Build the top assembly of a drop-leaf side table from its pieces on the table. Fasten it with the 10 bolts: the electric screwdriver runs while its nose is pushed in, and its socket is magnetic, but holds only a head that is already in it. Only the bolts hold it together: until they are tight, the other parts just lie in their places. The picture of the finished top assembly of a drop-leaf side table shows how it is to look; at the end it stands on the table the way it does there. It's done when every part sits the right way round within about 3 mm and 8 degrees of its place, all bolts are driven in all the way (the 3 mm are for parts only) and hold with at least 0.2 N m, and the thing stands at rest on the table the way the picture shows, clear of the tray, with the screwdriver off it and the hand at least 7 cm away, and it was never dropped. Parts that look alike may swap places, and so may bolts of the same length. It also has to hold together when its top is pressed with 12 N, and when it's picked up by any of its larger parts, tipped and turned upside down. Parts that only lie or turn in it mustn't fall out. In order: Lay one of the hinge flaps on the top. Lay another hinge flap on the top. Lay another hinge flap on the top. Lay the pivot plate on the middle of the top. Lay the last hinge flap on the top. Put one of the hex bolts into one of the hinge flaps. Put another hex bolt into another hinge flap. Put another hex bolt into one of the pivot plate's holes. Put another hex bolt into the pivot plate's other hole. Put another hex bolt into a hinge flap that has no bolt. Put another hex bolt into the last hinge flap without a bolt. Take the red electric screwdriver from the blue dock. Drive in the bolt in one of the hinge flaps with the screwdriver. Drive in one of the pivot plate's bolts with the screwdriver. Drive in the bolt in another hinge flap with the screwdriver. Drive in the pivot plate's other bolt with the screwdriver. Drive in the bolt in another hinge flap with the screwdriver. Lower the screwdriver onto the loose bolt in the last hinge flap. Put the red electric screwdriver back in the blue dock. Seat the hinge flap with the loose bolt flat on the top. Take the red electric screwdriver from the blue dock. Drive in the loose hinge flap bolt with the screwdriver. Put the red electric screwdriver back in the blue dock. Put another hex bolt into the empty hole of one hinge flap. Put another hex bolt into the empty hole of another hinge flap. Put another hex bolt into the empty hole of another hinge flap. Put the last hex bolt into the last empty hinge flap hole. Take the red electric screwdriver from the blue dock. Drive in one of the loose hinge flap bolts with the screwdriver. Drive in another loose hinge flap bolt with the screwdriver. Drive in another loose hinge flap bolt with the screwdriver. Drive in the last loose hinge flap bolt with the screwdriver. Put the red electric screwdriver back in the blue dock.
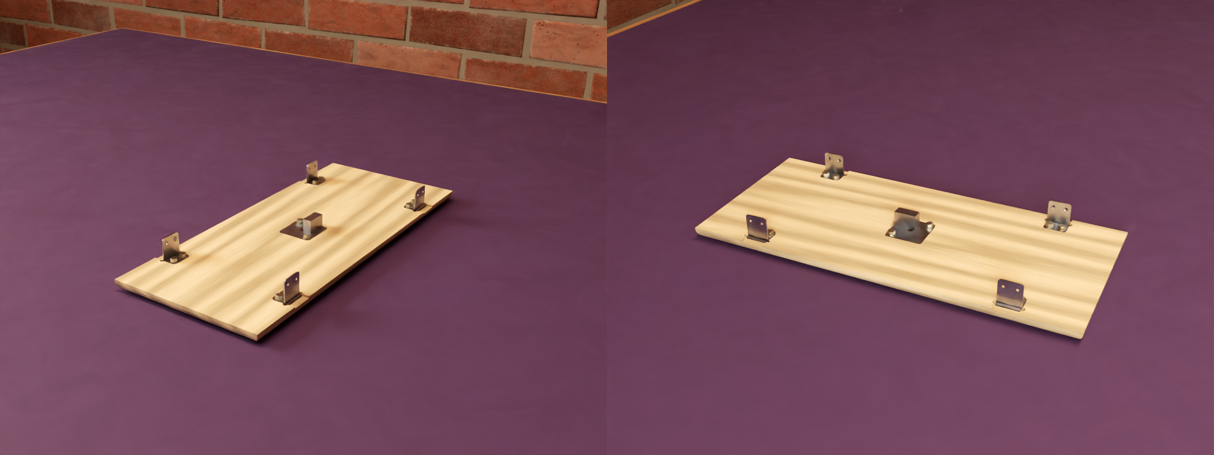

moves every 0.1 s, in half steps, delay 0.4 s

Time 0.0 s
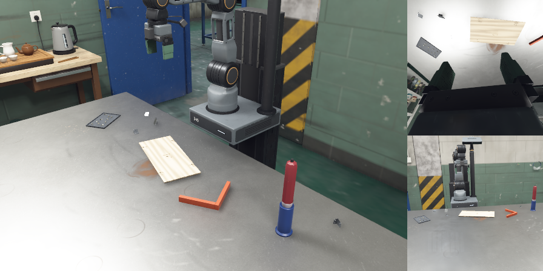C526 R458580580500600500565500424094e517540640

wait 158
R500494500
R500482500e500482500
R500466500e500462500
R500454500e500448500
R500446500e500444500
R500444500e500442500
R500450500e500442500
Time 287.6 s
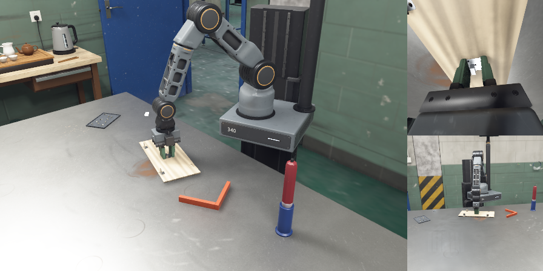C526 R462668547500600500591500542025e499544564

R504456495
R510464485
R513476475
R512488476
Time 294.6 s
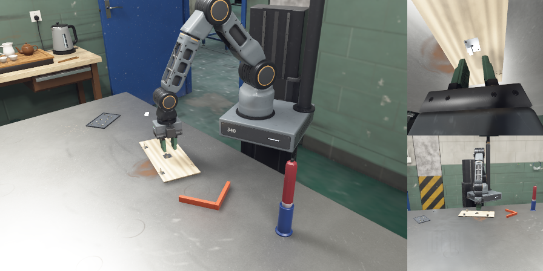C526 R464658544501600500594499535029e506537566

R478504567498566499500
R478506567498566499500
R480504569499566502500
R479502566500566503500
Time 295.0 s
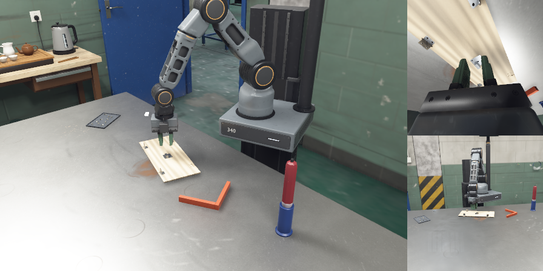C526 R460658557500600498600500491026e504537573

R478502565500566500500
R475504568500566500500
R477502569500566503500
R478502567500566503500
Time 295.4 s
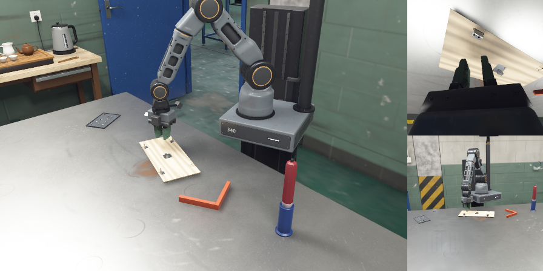C526 R456659572499600497583499444026e502538581

R478502567499566502500
R477504566500566500500
R474502566502566501500
R477502566502566501500
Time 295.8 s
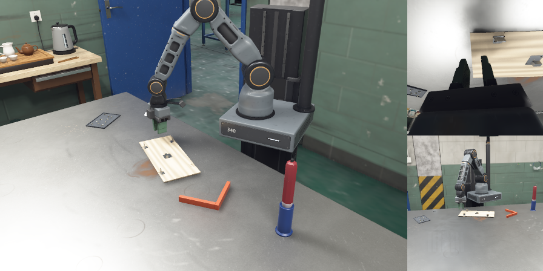C526 R451659587497600498546500411026e499539588

R482504568500566503500
R481502567500566503500
R477502566502566501500
R477502566502568501500
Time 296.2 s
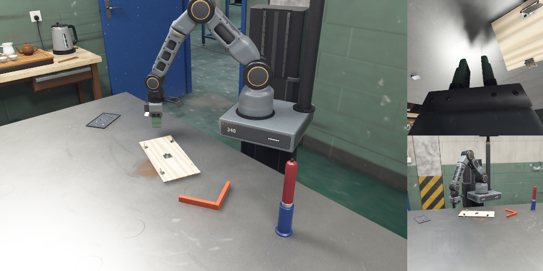C526 R446660601495600500497500400026e497542595

R477504566502568501500
R477502566503566503500
R478502567503566500500
R480500569502568501500
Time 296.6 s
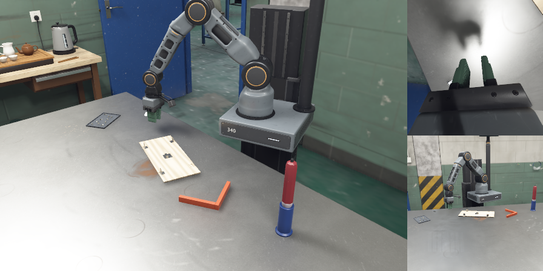C526 R442661614495600502455499411026e495544600

R482500568502566501500
R482500568503566500500
R482500566503566500500
R483502561504562501500
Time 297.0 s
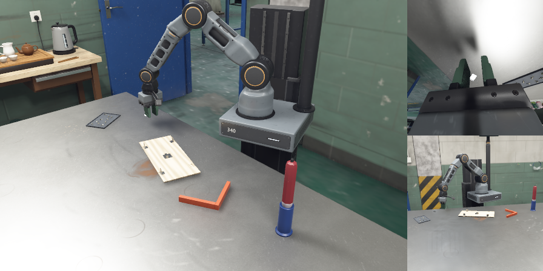C526 R437661628496600506417500444026e493549607

R483502556502556501500
R486502543502542501500
R491502526502526501500
R497500513500514500500
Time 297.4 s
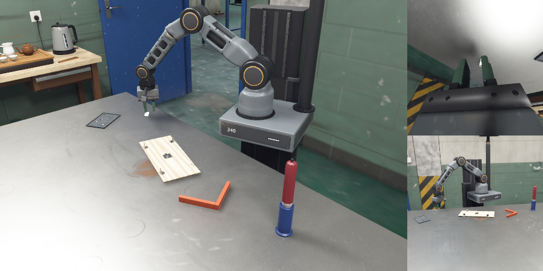C526 R433661643500600508400501490026e491555613

R499500504
hold
hold
hold
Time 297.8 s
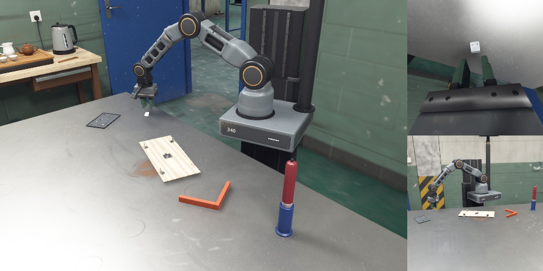C526 R430662652502600509403500524026e489560618

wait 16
R500500497
R499504489
R495512478
R491522464
R486530457500502500500
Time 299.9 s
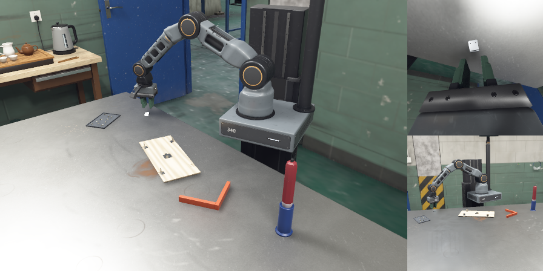C526 R430662653503600509403500524026e489561618

R488532467
R493528484
R497516495
R498508499
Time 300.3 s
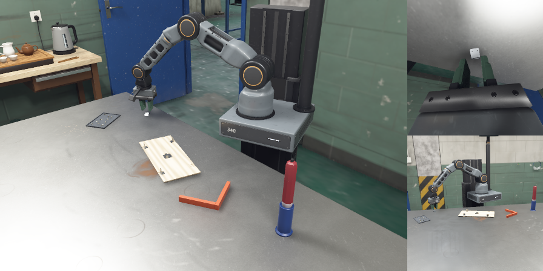C526 R429665647503600509403500525026e486562615

R500504500
hold
hold
R502500501501500498497
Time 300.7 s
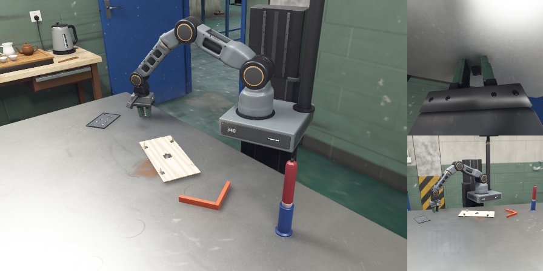C526 R427670643503600509403500525026e485565615

hold
hold
R500502500
R500502500500500500497
hold
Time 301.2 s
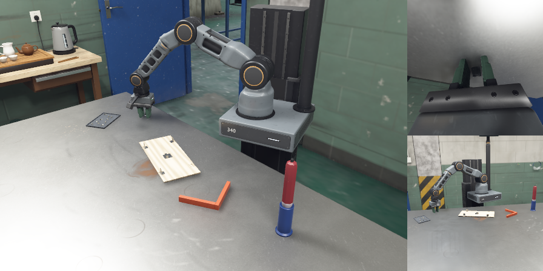C526 R427671643503600509403500525026e484565615

R500502500500500500497
hold
R500502500500500500497
hold
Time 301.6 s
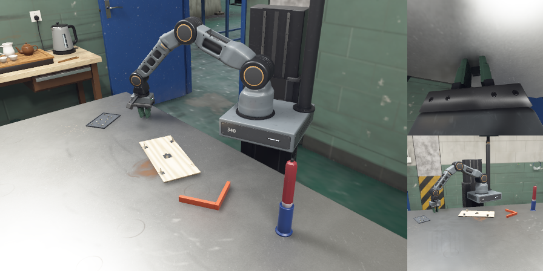C526 R427671643503599510403500525020e484565615

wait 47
R501496498
R501488498
R501472496
R504456493497500500500
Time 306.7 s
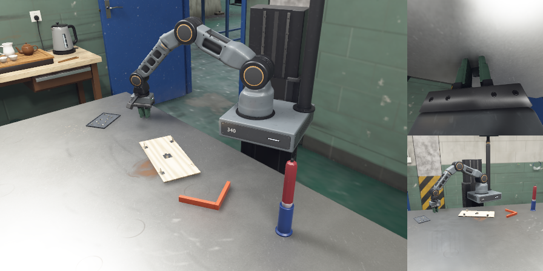C526 R427671643503600509403500525018e484565615

R514450473489502504500
R531460443475506508500
R542476421465508510500
R547488412460510511500
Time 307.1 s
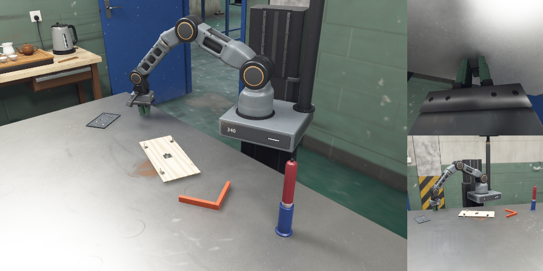C526 R428665643503600509403500525018e486561614

R547492409459510513500
R547492409459510513500
R544492412460510514500
R544490409459510515500
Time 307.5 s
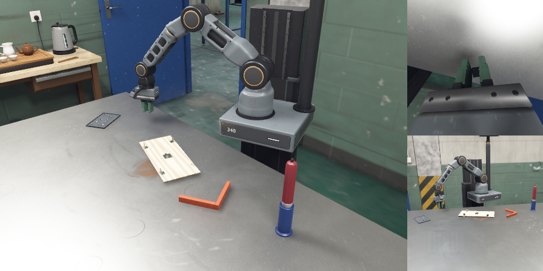C526 R436659627496599487405500531018e493550611

R543486411458510517500
R544486412459510518500
R544488412459510518500
R541488409460510517500
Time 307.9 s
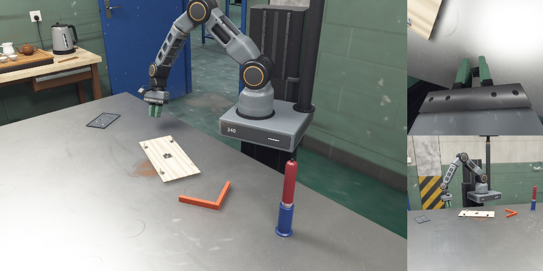C526 R446657608484590459407500538018e499543609

R542488408461510519500
R541490412462510521500
R544488415462510521500
R547486417462508521500
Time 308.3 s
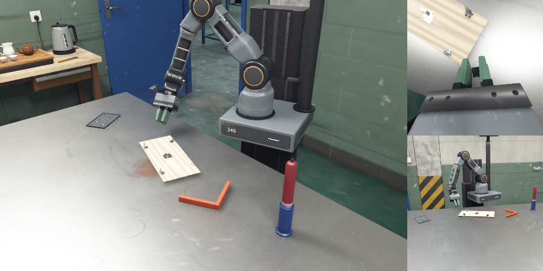C526 R455654589469571437411501545018e501541607

R549482416461510522500
R546480416462510524500
R540492424467508522500
R534514437472508518500
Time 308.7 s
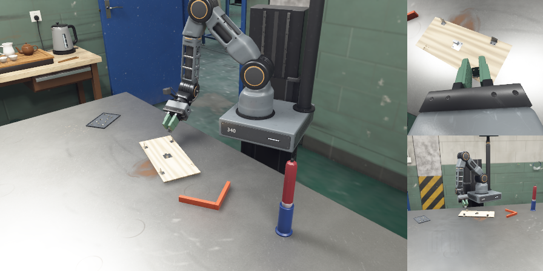C526 R464651570455546424414501551018e497544605

R526532459480506512500
R515540481
R505538497497500503500
R501530498
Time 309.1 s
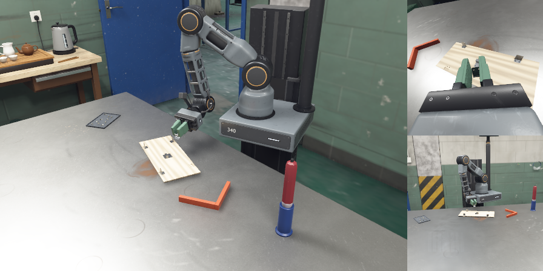C526 R472649555446522419417501556018e488552600

R498518499
hold
hold
hold
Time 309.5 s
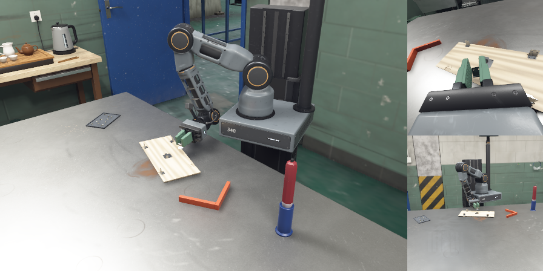C526 R475657552443514419418500558018e477570596

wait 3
R500502500
R500504500
R500506500
R500506500
R500506500
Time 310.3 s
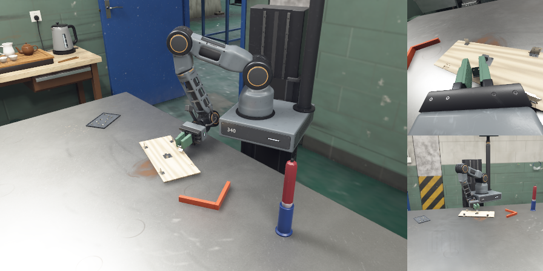C526 R474658552443514419418500557018e477570596

R500508500
R500510500
R500510500
R500500500
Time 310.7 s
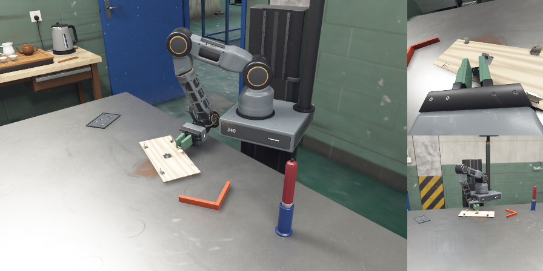C526 R474659552443514419418500557018e476572596

hold
hold
hold
hold
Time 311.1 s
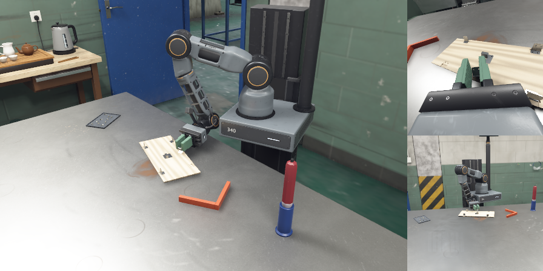C526 R474660552443514419418500558018e476573596

hold
hold
hold
hold
hold
hold
R500500500500500500511
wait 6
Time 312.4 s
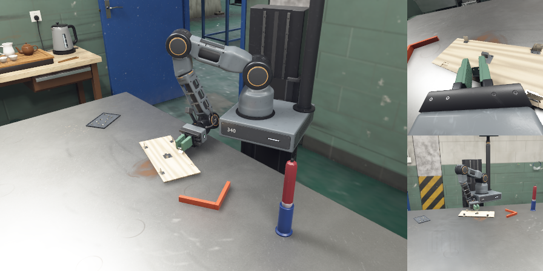C526 R474660552443514419418500557018e476573596

hold
hold
hold
hold
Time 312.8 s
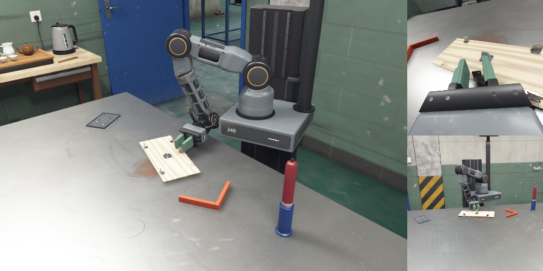C526 R474660552443514419418500557029e476573596

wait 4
R500494500
R501484498
R500480497505490494500
R498480496516476487500
R498486496525464482500
R501496496533456478500
R501502496539452481500
R501502496542450483500
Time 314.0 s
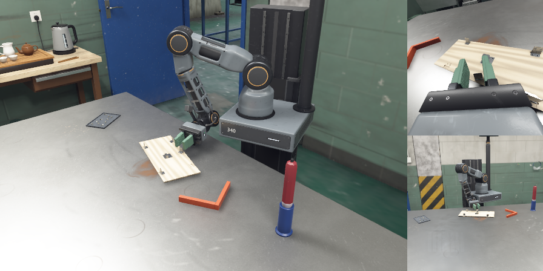C526 R474657551448519417415501553029e480564596

R500502497544450487500
R499502502545450493497
R497504503545450496500
R496504505544450497500
